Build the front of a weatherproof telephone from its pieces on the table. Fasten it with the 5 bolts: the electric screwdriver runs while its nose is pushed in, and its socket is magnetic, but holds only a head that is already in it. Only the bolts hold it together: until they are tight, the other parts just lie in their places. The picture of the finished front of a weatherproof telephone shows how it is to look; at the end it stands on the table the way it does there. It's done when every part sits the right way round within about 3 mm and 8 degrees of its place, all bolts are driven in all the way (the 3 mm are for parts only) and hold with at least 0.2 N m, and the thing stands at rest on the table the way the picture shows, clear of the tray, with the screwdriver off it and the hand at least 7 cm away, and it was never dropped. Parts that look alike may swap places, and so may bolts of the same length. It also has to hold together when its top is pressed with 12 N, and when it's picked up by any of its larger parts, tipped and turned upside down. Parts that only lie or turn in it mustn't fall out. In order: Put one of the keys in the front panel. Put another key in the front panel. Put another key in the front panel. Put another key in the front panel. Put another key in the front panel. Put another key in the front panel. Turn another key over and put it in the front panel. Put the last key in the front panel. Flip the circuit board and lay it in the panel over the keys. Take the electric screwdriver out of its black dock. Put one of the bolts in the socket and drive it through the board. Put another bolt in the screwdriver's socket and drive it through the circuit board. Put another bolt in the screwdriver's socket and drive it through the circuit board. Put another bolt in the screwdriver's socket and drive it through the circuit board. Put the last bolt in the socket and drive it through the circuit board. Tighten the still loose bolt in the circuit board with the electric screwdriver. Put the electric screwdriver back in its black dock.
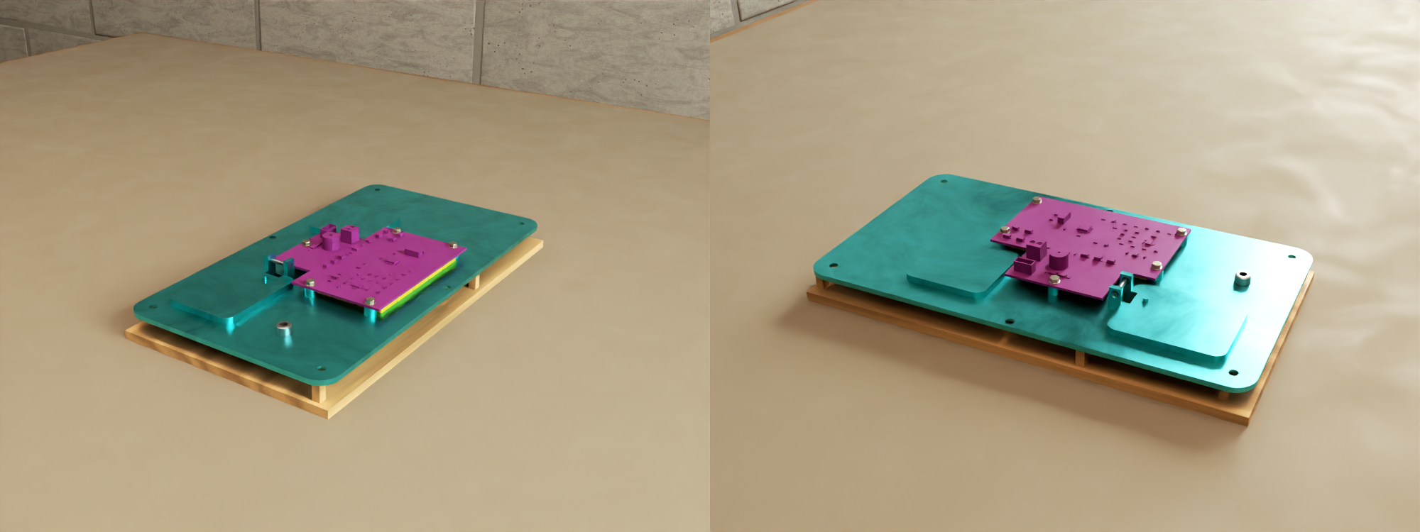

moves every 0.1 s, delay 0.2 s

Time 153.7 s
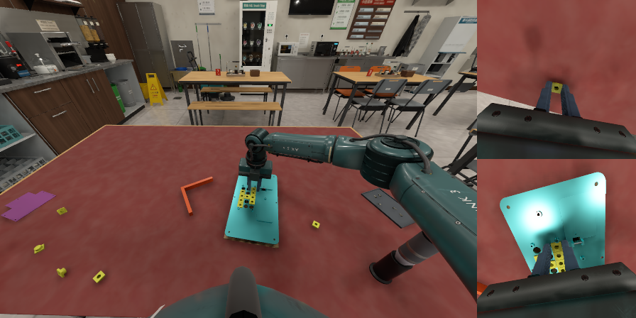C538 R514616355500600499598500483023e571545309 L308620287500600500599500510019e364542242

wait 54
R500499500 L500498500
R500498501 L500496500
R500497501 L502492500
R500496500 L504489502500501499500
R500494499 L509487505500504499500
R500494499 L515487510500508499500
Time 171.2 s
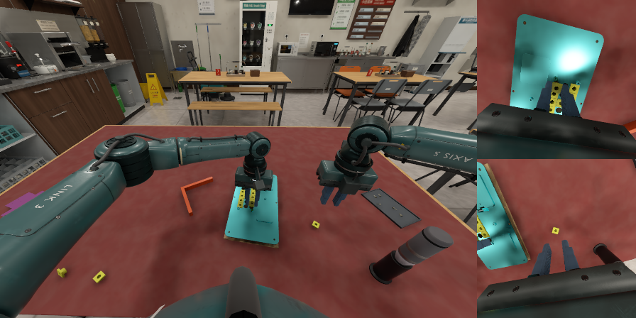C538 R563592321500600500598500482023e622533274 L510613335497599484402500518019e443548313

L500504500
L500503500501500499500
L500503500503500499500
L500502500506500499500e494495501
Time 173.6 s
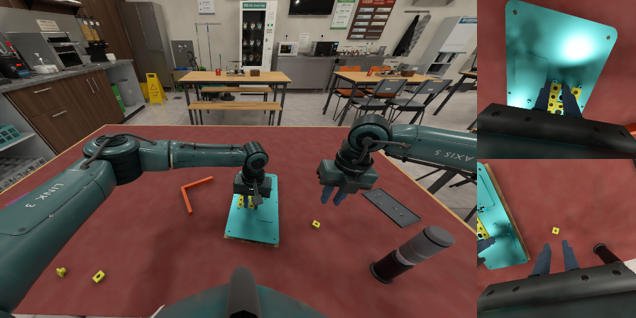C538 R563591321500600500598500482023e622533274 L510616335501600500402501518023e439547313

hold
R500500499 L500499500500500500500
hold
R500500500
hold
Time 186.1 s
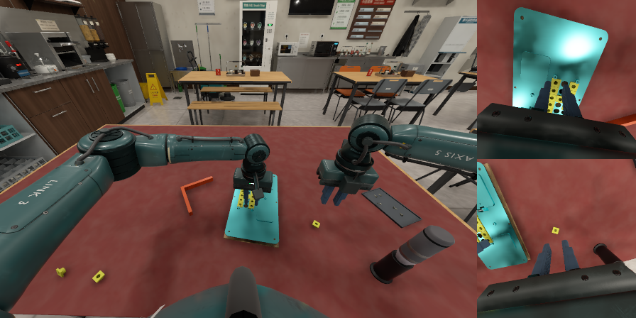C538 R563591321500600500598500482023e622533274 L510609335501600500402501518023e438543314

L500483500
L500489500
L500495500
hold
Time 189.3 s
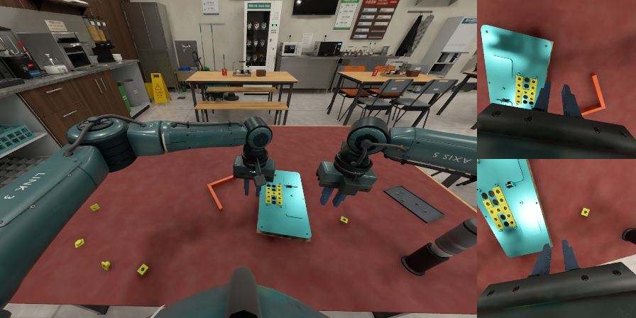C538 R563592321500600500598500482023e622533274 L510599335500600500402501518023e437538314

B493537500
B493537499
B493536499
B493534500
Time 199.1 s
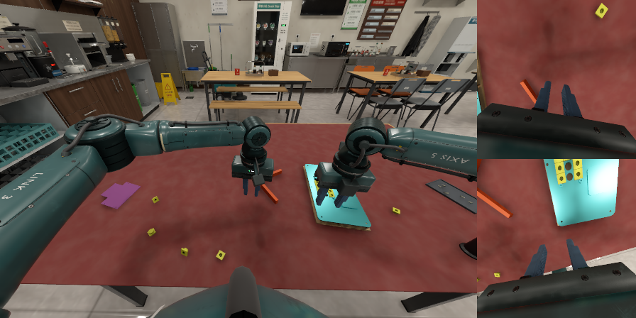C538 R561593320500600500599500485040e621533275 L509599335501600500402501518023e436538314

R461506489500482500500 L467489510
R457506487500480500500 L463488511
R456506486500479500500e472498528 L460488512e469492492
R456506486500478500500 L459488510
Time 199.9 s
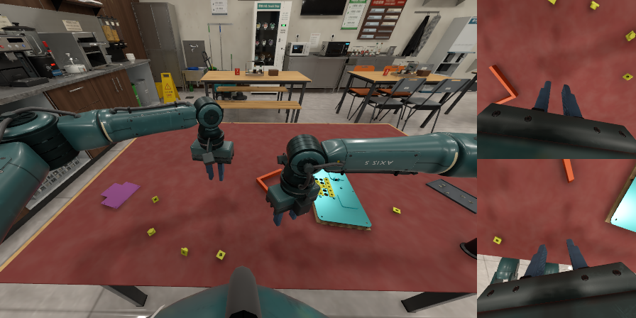C538 R525598310501600500590499543040e596534299 L477589343501600500402501518023e409534306

R454507487500479500500 L464500486
R455509487500479501500 L465504482
R458510487500480501500e456504512 L466506479
R464512489501482500500 L466507476
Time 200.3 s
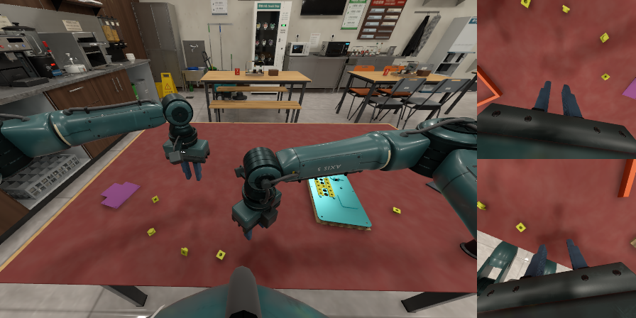C538 R504601304501600500571499570040e576537308 L461587339501600500402501518023e394533298

R470515490501485500500 L467508475500500501500
R478515493500489501500 L471508479
R485512496500493501500 L476505483
R492509497500496500500 L482503487
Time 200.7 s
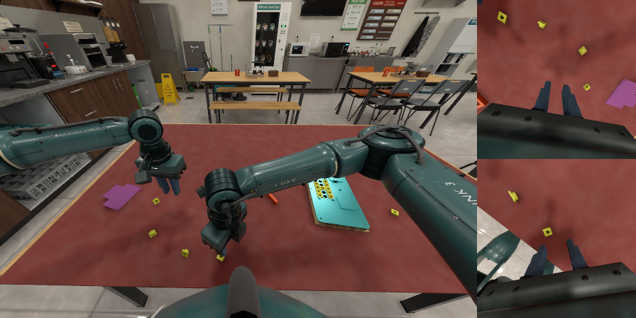C538 R489610299501600501551499586040e561542311 L446593329500600500402500518023e382537285

R497507498 L488502492
L494501496
R500501500
hold
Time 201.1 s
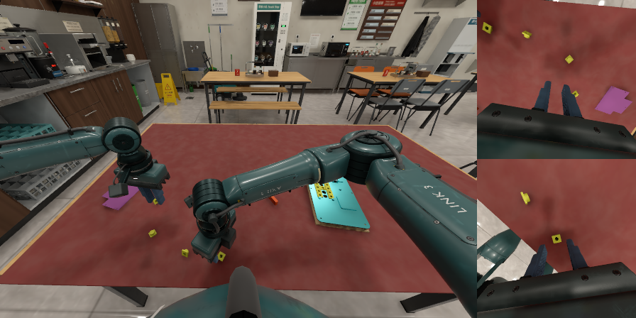C538 R486613298501600501546499589040e559544311 L439594324500600500402500518023e377537280

hold
hold
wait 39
R500501500500500500493
R500504500
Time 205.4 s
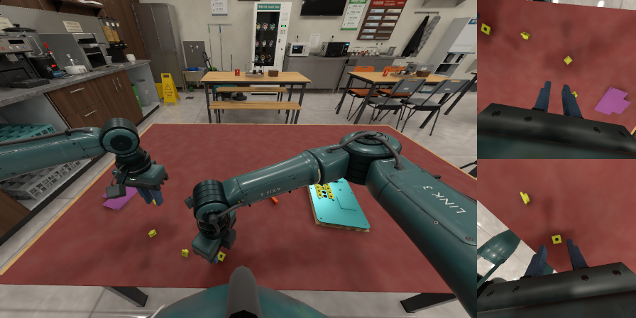C538 R486613298500600501547499588040e559544311 L438595324500600500402500518023e377537280

R501509500500500501497
R501513500
R501515499
R500514499
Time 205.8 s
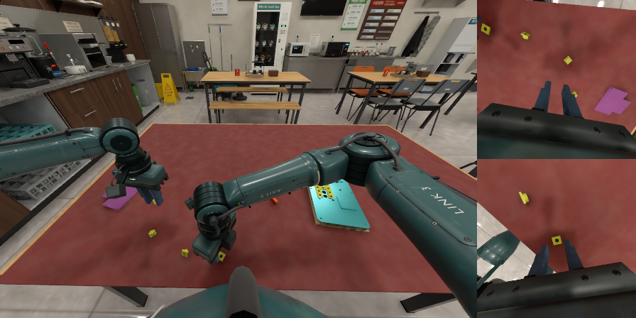C538 R486615298500600501547499588031e559545311 L438595324500600500402500518023e377537280

R500511500
R500507501
R500504501
hold
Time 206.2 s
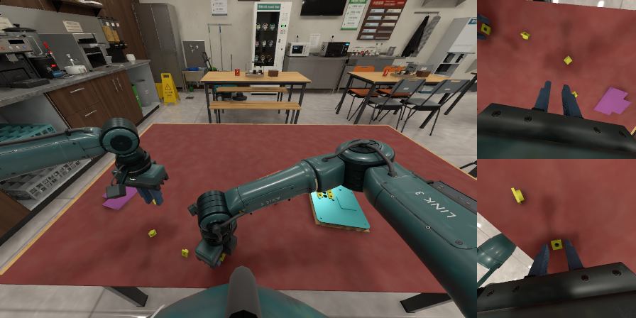C538 R486622298500600501547499589031e559549310 L438595324500600500402500518023e377537280

hold
R500500500500500500493
hold
hold
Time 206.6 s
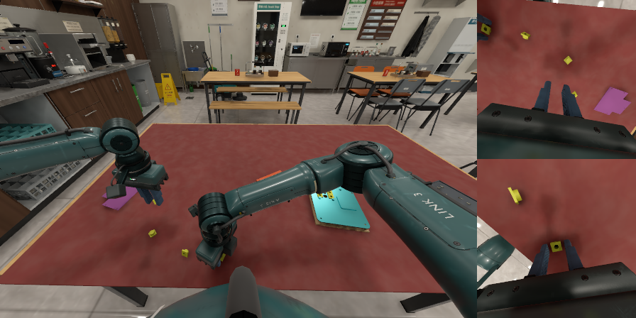C538 R486622298500600501546499589031e559549310 L438595324500600500402500518023e377537280

R500500500500500500493
hold
R500500500500500500493
hold
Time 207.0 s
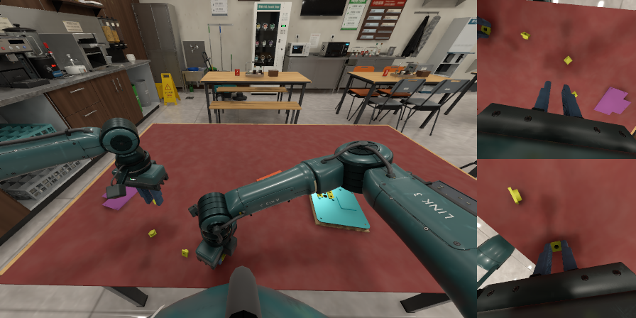C538 R486622298500600501546499589019e559549310 L438595324500600500402500518023e377537280

R500500500500500500493
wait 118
L500500500500500500517
R500498500 L499501501499499500500
R500496500 L498502502499498500500
R501492500 L497503504499496499500
R502489500 L495503506498494499500
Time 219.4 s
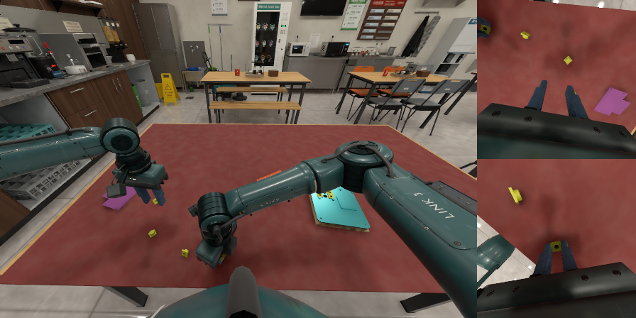C538 R486622298500600501546499589019e559549310 L438595324500600499401500517040e377537280

R507485503500499499500 L494504507497491499500
R514481507499498499500 L493505508496490499500
R521479511499498499500 L492506509496489499500
R528479515500497499500 L492506510496488499500
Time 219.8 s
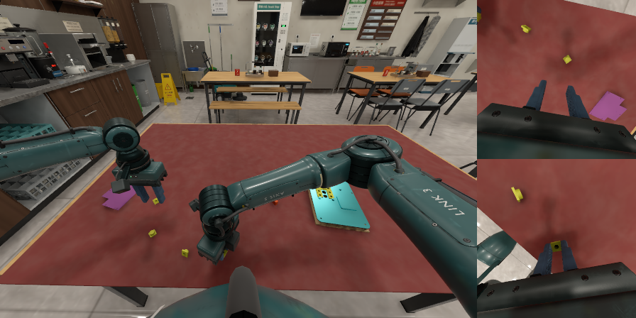C538 R489616299500600501546499589019e560546310 L436596327502600496400502506040e377538280

R534480519500497498500 L492505511496488498500
R538482521499496498500 L491505511496488498500
R540485522499496498500 L491506511496488499500
R541488523499496498500 L492506511496489499500
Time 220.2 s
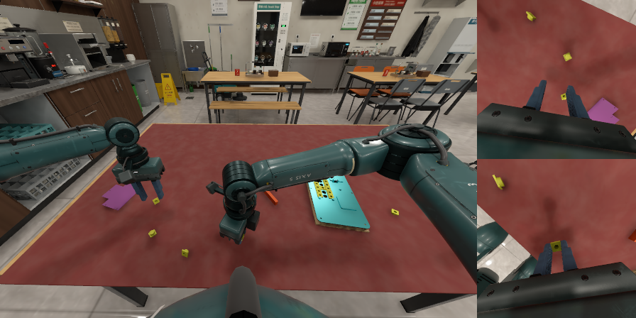C538 R502607306502600500542499591019e573539309 L432599331506599490401504487040e378540281

R542492524499496497500 L492506511496489499500
R543496525500496497500 L492506510496488499500
R543499524500496498500 L492506511496488499500
R544500524500496498500e527496484 L492505511496488499500
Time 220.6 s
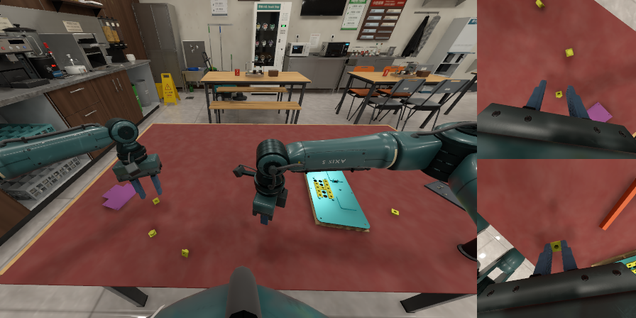C538 R520602317505600499536499593019e589536303 L428602336510598484405504469040e379541283

R543500524499496498500 L492505511496488499500
R542501524499496498500 L491506511496488499500
R543502523500496497500 L491506510496488498500
R544502523500496498500 L491505510496488498500
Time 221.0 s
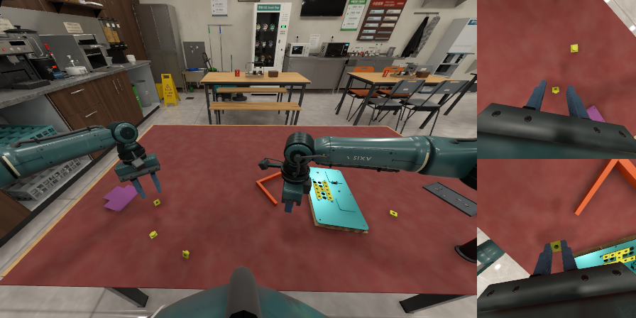C538 R542604329509600498529499596019e603537295 L424607342515597480414503450040e382544286

R544503522500496498500 L492506509496489499500
R544506522500496498500 L493506509497489499500
R542509522500496498500 L493507508497491499500
R540510522500496498500 L494508507497493499500
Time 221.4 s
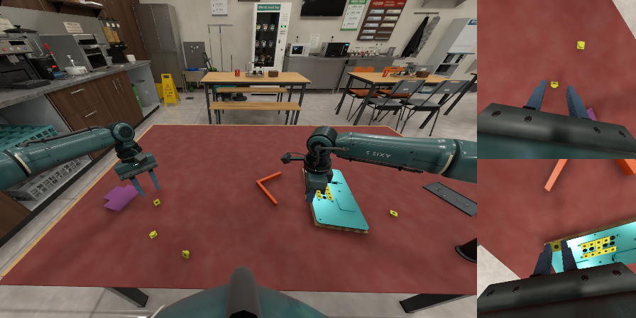C538 R560605337512599498524499597019e609537290 L421609346521595477423502437040e383545288

R534512519500497498500 L496508505498495500500
R527515515500497498500 L497508503499496500500
R519514511 L499508502
R512512507500499499500 L500507501
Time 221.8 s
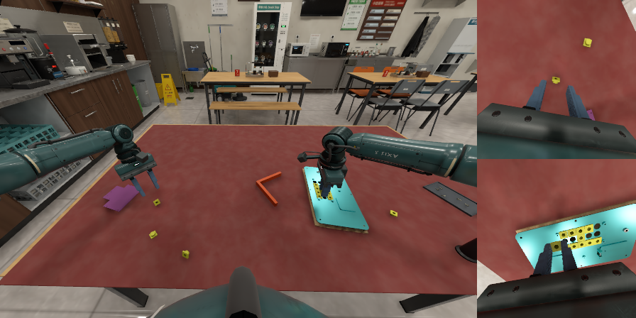C538 R576611346514599498518499598019e612539287 L419612348524594476430500429040e385547290

R506510503 L500505500
R501507501 L500503500
L500502500
R500501500
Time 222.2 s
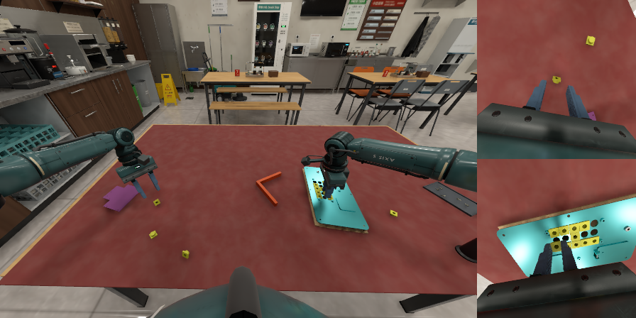C538 R581616349516599498517499599019e611542288 L418615349525594476430500428040e386548290

hold
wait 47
R500501500
R500503500
R500504500500500501500
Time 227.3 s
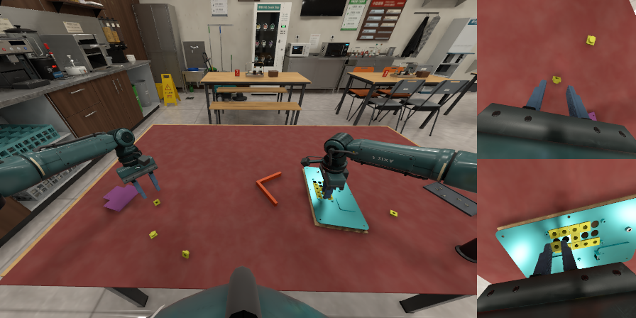C538 R581616349516599498517499599019e611542288 L418615349525594476430500428040e386549290

R500504501
R500504501500501501500
R499504500
R499503500500500501500
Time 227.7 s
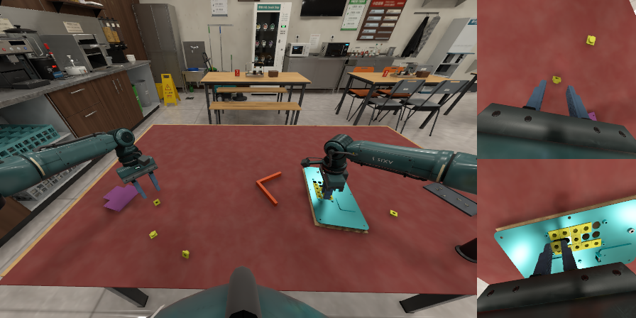C538 R581618349515599498517499599019e611543288 L418615349525594476430500428040e386549290

R500502500500500503500
R500503500501500506500
R500504500501500508500
R500505500501500508500
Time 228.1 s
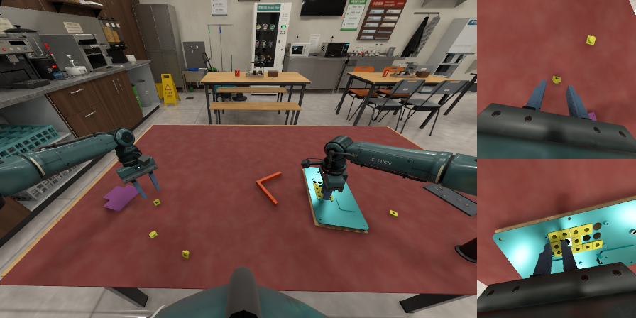C538 R581619349512599498518500598019e611544288 L419615349525594476430500428040e386549290

R500505500501500507500
R500500500500500500500
hold
hold
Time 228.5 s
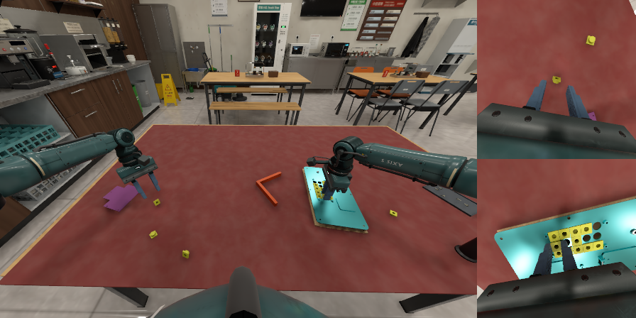C538 R581619349501600500518500598019e614545284 L419615349525594476430500428040e386549290

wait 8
R500501500
R500502500
R500504500
hold
hold
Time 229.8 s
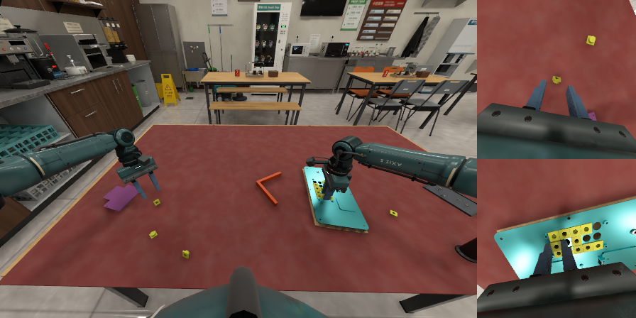C538 R581619349503600500518500598019e614545285 L419615349525594476430500428040e386549290

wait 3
R499503500
hold
R500503501
hold
R500504501
R501504500
R501503500
hold
R501503499
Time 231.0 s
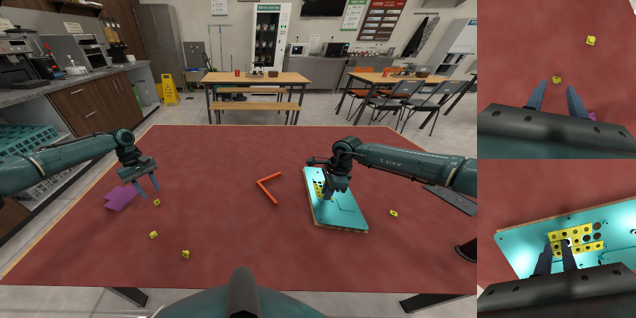C538 R581619349503600500518500598019e614545285 L419615349525594476430500428040e386549290

R500501499
R499502500
R500503500
R500503500
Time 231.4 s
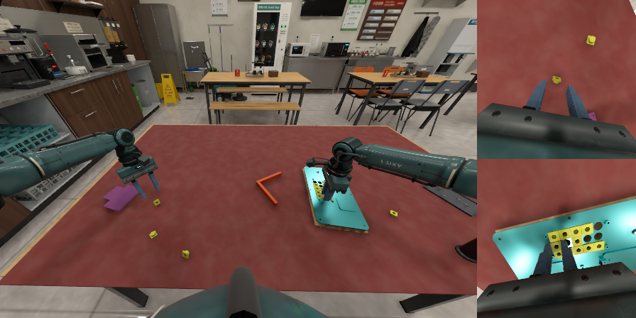C538 R581620349503600500518500598019e614545285 L419615349525594476430500428040e386549290

R500503500
R500504500
hold
R500505499
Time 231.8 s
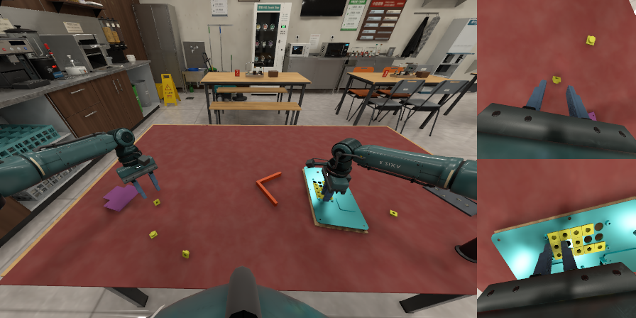C538 R581621349503600500518500598019e614545285 L419615349525594476430500428040e386549290

hold
R500504499
hold
hold
R500500500500500500500
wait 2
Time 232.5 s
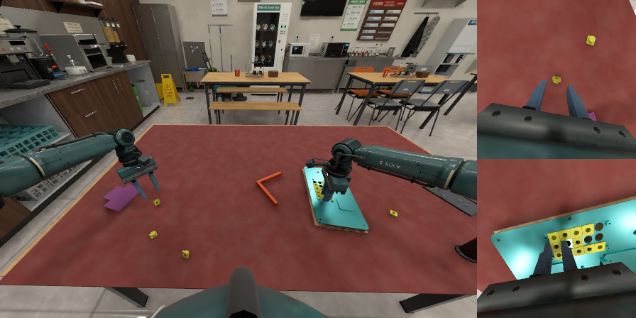C538 R581621349503600500518500598019e614545285 L419615349525594476430500428040e386549290

hold
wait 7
R500500500500500500515
R500500500500500500504
hold
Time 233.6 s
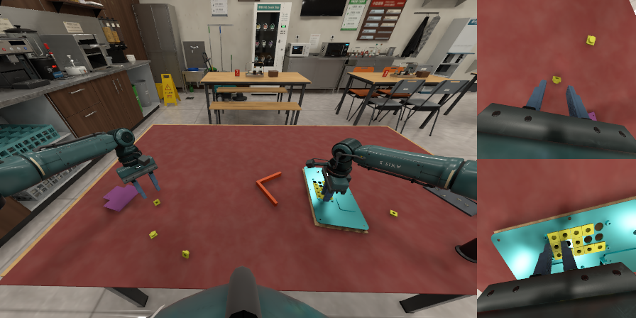C538 R581621349503600500518500598019e614545285 L418615349525594476430500428040e386549290

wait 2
R500499500
hold
R500499500
hold
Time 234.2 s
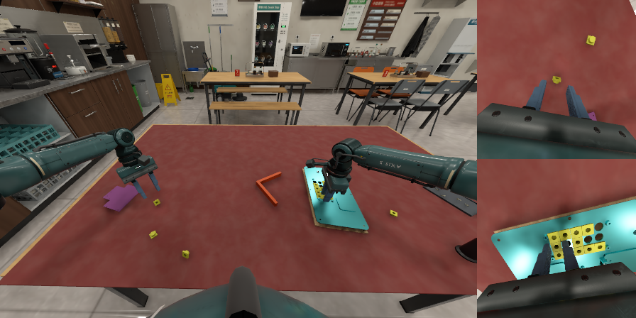C538 R581621349503600500518500598023e614545285 L418615349525594476430500428040e386549290

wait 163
L500500500500500500495
L501502499
L502505499500500500495
L503510497500500500495
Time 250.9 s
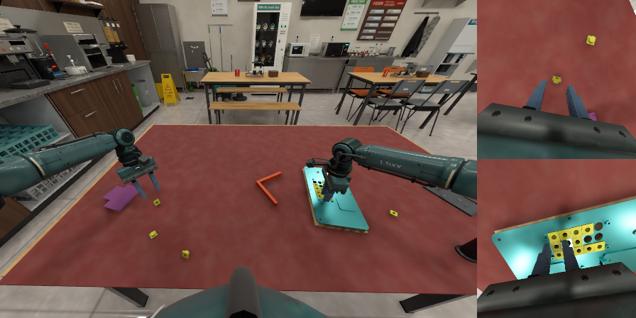C538 R581620349503600500518500598023e614545285 L418615349525594476430500428039e386549290

L503514496
L503514496
L503512497
L502509497
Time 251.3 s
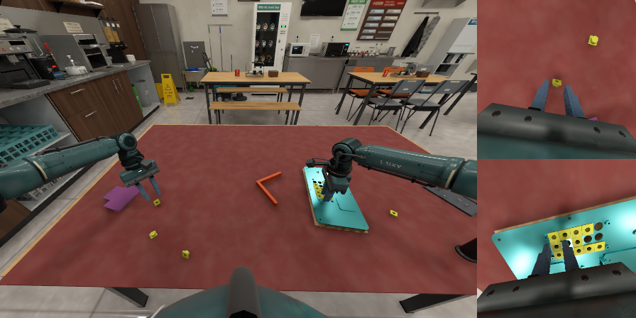C538 R581620349503600500518500598023e614545285 L420619347525594476430500428030e386550290

L501506498
L501504499
hold
L500500500
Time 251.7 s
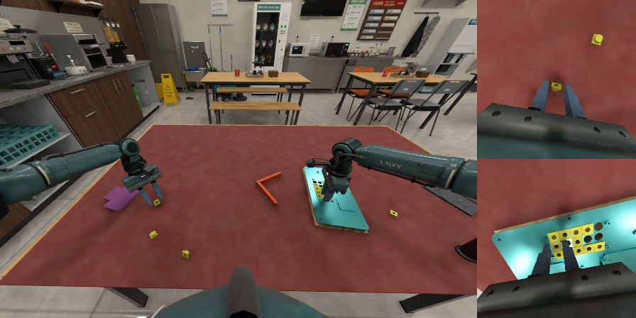C538 R581620349503600500518500598023e614545285 L421623346525594476430500428030e386552289

L500499500500500500495
hold
L500500500500500500495
L500500500500500500495
